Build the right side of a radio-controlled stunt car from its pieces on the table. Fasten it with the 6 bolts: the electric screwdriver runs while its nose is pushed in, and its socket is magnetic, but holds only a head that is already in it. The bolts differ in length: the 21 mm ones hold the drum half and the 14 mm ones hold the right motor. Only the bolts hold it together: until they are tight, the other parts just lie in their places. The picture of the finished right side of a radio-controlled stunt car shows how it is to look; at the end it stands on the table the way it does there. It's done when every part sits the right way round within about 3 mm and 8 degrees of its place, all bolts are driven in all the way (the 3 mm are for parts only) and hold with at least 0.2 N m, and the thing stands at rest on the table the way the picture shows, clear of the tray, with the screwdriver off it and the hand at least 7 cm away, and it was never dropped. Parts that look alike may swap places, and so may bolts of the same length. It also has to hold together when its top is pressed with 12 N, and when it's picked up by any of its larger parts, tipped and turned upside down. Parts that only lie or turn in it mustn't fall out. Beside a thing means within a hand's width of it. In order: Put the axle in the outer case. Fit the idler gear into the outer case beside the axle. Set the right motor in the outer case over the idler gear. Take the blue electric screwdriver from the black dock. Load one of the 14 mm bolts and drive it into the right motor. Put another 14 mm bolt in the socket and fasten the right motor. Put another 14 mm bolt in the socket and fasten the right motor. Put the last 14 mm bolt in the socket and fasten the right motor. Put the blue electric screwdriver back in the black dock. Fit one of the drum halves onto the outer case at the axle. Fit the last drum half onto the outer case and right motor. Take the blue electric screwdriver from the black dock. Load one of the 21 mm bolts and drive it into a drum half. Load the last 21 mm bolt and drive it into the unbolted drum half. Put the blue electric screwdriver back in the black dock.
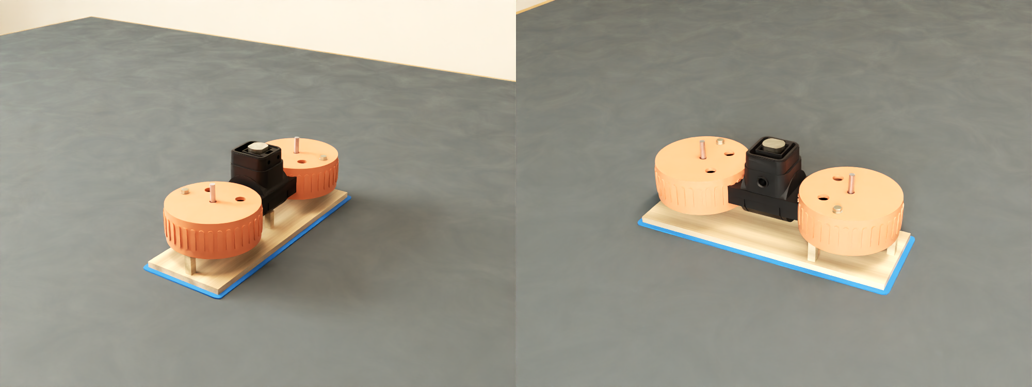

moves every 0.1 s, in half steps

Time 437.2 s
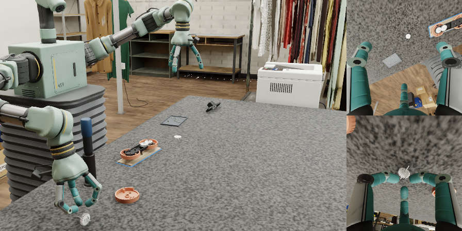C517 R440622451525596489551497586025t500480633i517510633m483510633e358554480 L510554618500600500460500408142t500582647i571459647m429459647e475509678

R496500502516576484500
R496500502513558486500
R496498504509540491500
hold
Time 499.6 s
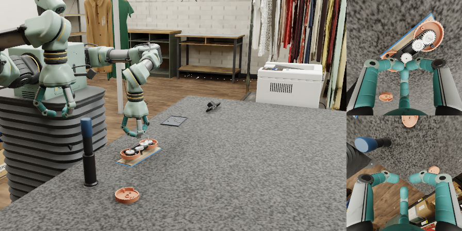C517 R423567480500600500477500403025t500479633i518510633m482510632e354523484 L465614560500600501564499577002t500512630i508496630m494497630e475544629

Li496502499m503501499
Lt500498500m504501499
Lt500498499i496502498
Li496502498m505502498
Lt500498499i495502497
hold
Lt500497499
hold
Lm505502497
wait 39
Lt500498499i495502497m504501497
L498500502t500505501i502498500m497497500
L500502502498504498500t500513503i512493501m487492501
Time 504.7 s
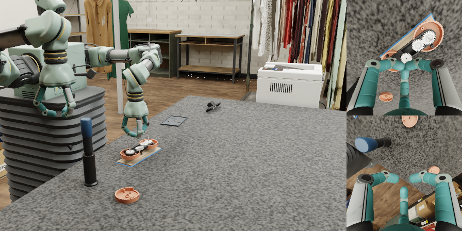C517 R423567480500600500477500403025t500479633i518510633m482510632e354523484 L465614560500600501564500577003t500512631i508496631m493497631e475544629

L502506502498508496500t500517502i516490501m483489501
L504510502495512494500t500513502m485491502
L506514499495516494500t500507500i508495501
L506516497495518494500
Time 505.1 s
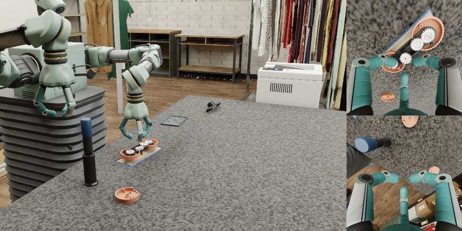C517 R423567480500600500477500403025t500479633i518510633m482510632e354523484 L466616560502600499569499572037t500527634i523487632m477487633e475545630

L508516497495518494500
L506512499495516494500t500500499
L504508500
L502504502498508496500
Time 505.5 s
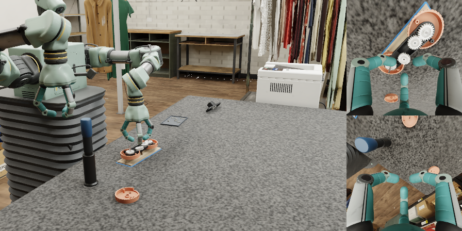C517 R423567480500600500477500403025t500479633i518510633m482510632e354523484 L467618559504600497574499567039t500528632i523486633m476486633e475546630

L500502502
hold
hold
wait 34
L498502504
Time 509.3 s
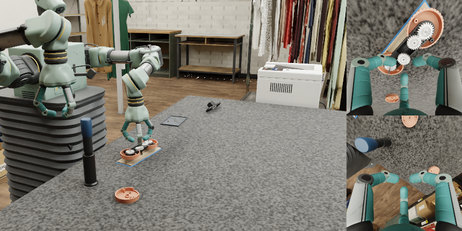C517 R423567480500600500477500403025t500479633i518510633m482510632e354523484 L467618559505600496575498566039t500528632i523486633m476486633e475546630

L498506504498500498500
L496510504
L496512504
L496512504
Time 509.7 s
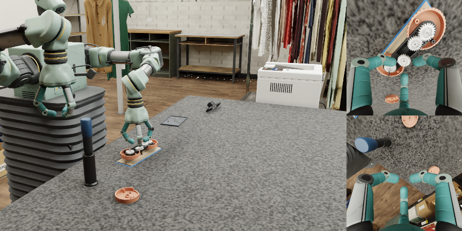C517 R423567480500600500477500403025t500479633i518510633m482510632e354523484 L467620560506600495575498566039t500528632i523486633m476486633e475547631

L496512504
L498512502
L500512502
L500512500
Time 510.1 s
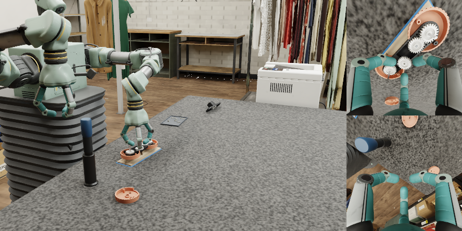C517 R423567480500600500477500403025t500479633i518510633m482510632e354523484 L467623560506600495575499566039t500528632i523486633m476486633e476549630

L500510502
L500508502
L500506502
L500504502
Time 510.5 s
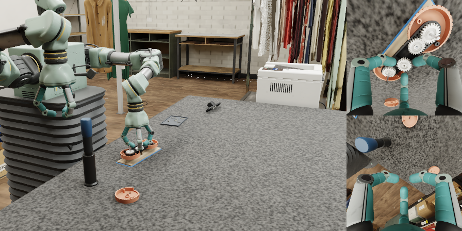C517 R423567480500600500477500403025t500479633i518510633m482510632e354523484 L467624559506600495575499566039t500528632i523486633m476486633e475550630

hold
L498502502
L498502502
L498502502
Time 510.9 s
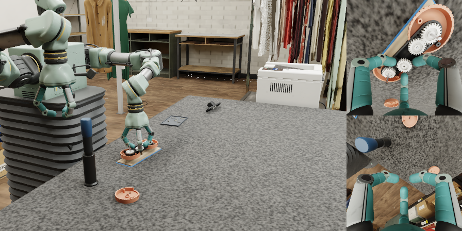C517 R423567480500600500477500403025t500479633i518510633m482510632e354523484 L467625559506600495575498566039t500528632i523486633m476486633e475550630

L498502504
hold
Lt500495500i496502500m504502500
hold
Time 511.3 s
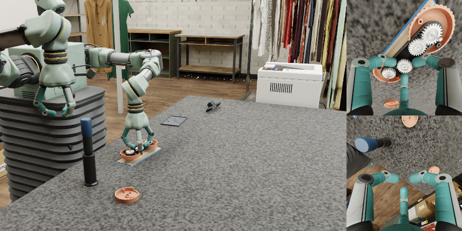C517 R423567480500600500477500403025t500479633i518510633m482510632e354523484 L467625559506600495575499566035t500525632i522487632m478487633e475551630

Lt500495500i496503500m505503499
Lt500497500i496503500m505503499
Lt500502500i496503500m501500500
Lt500502500i499500500m501501500
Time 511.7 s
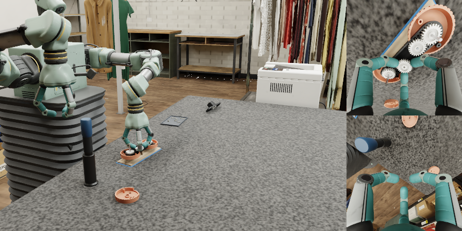C517 R423567480500600500477500403025t500479633i518510633m482510632e354523484 L467625560506600495575499566029t500524633i518490633m480489633e475551630

Lt500499499i497501498m504502498
Lt500496498i495503496m507504496
Lt500495498
hold
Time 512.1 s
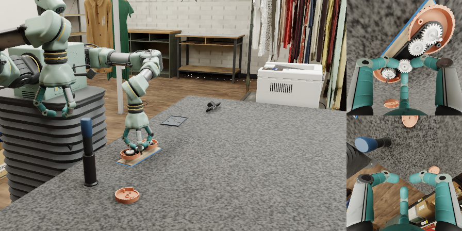C517 R423567480500600500477500403025t500479633i518510633m482510632e354523484 L467625560506600495575498566027t500523632i518490632m481490632e475551630

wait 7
L498496502
hold
L498492502
L498490502
L498486502i495503497
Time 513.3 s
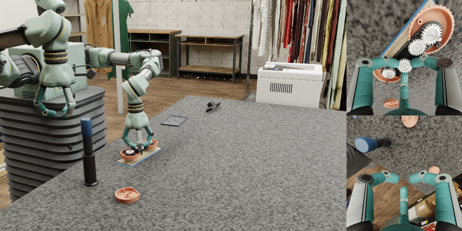C517 R423567480500600500477500403025t500479633i518510633m482510632e354523484 L467625559506600495575498566027t500523632i518490632m482490632e475550630

L500482502t500497498m505502497
L500480502
L498480502
L498484504i494502497
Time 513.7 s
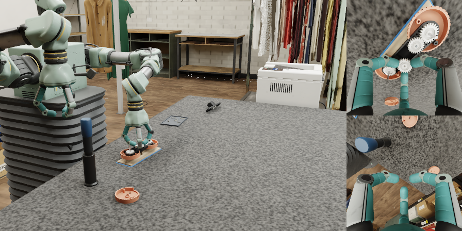C517 R423567480500600500477500403025t500479633i518510633m482510632e354523484 L467623559506600495575498566027t500523632i518490632m482490632e475549630

L498486504
hold
hold
hold
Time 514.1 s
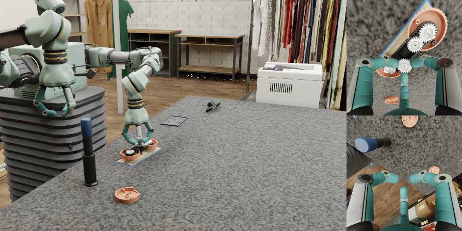C517 R423567480500600500477500403025t500479633i518510633m482510632e354523484 L467621560506600495575499566027t500523632i518490632m482490632e476548631

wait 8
Lm505502498
hold
hold
hold
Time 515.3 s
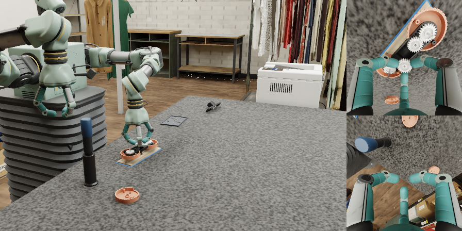C517 R423567480500600500477500403025t500479633i518510633m482510632e354523484 L467621560506600495575498566027t500522632i518490632m482490632e476548631

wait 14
Lm505501498
hold
hold
hold
hold
hold
hold
hold
hold
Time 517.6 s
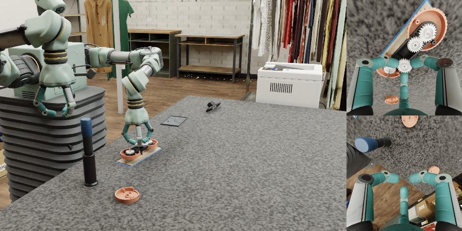C517 R423567480500600500477500403025t500479633i518510633m482510632e354523484 L467621560506600495575498566026t500522631i518490632m482489632e476548631

L500494502
L504492500500498500500
L515490492500494502500
L530490480500486504500i493503496
L552494466503478506500
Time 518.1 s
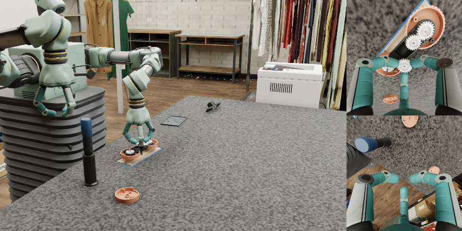C517 R423567480500600500477500403025t500479633i518510633m482510632e354523484 L469620558505600496574499568026t500522631i518490632m482489632e475548630

L571498454503470506500
L582508444505466507500
L582516444503466508500
L569526454503470506500
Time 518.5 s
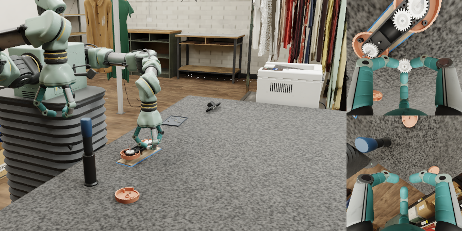C517 R423567480500600500477500403025t500479633i518510633m482510632e354523484 L481621550502600499562500579026t500522631i518490632m482489632e470550620

L552534466502478504500
L532540482502486500500
L517540492500492500500
L506532499
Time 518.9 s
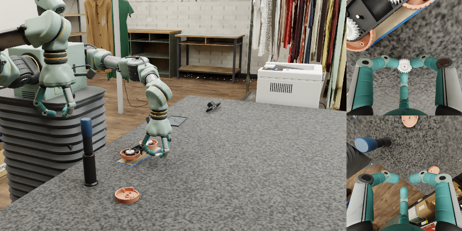C517 R423567480500600500477500403025t500479633i518510633m482510632e354523484 L488627546500600500554500584026t500522631i518490632m482489632e463556611

L502522502
L498512502
Lm504502498
hold
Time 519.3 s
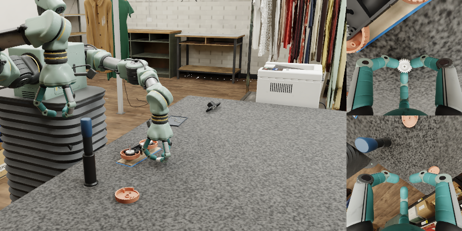C517 R423567480500600500477500403025t500479633i518510633m482510632e354523484 L488630545500600500553500585026t500522631i518490632m482489632e462559610

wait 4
L496498504
L496502504
L497506506
L499510506
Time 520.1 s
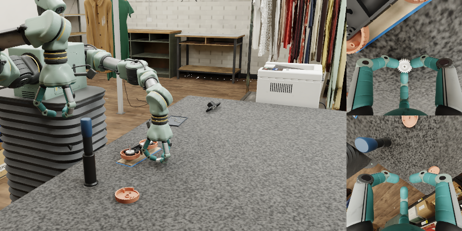C517 R423567480500600500477500403025t500479633i518510633m482510632e354523484 L488631545500600500553500585026t500522631i518490632m482489632e462559610

L499508506
L499506506
L496504504
L496504504
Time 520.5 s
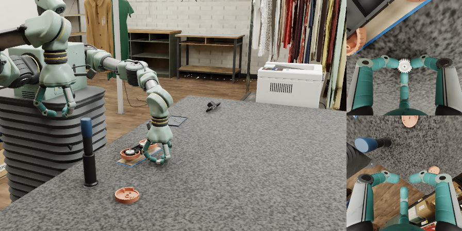C517 R423567480500600500477500403025t500479633i518510633m482510632e354523484 L488633545500600500553500585026t500522631i518490632m482489632e462560610

Lt500498499
L496502504
L496504504
L496496504
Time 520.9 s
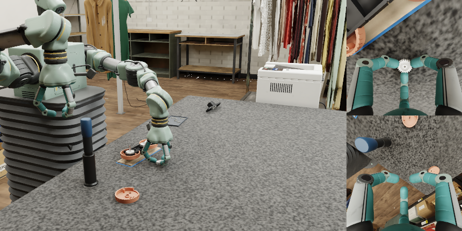C517 R423567480500600500477500403025t500479633i518510633m482510632e354523484 L488633545500600500553500585026t500523631i517490631m482490632e462561610

hold
Li494503497
L498496504i494503496
hold
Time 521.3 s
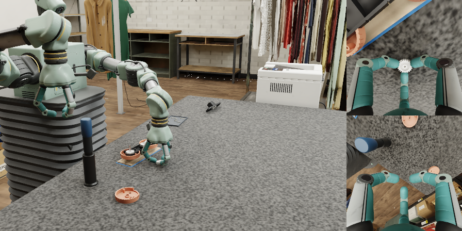C517 R423567480500600500477500403025t500479633i518510633m482510632e354523484 L488633545500600500553500585026t500523632i517490631m482490632e462560610

hold
hold
Lt500499499i497501498m502501499
Lt500501500i501500500m500500501
Lt500502500i502499500m499499500
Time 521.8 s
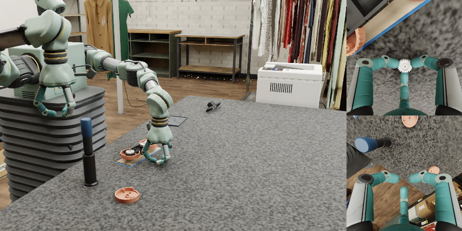C517 R423567480500600500477500403025t500479633i518510633m482510632e354523484 L488633545500600500553500585027t500523632i518490631m481490632e462560610

Lt500503500i503498500m497498500
Lt500504500i504498500m496498499
Li504497501m495497500
Lt500502501i504498501
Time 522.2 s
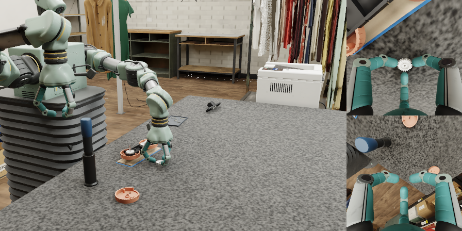C517 R423567480500600500477500403025t500479633i518510633m482510632e354523484 L488633545500600500553500585035t500527632i521488632m478488632e462560610

hold
hold
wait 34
L497498506
hold
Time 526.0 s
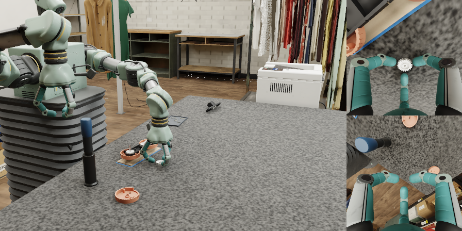C517 R423567480500600500477500403025t500479633i518510633m482510632e354523484 L488633545500600500553500585039t500528633i524487632m476486632e462560610

L499498506
L499498506
Lt500496500i499500500m501501500
Lt500493500i496502500m504502500
L498498504
